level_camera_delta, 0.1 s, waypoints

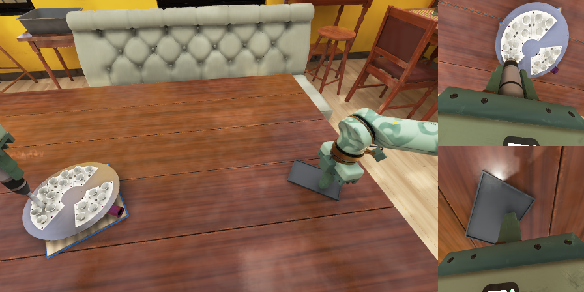R 305 520 355, -5 100 -1, 21 0 -98, 0. L -453 366 274, 0 100 1, 99 0 14, 32. Base. Head -8 46. Camera 1302, 0 71 70, 100 0 0

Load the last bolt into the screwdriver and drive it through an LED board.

R513502503500499500500 L500498501500502500490 B500500500 E503500
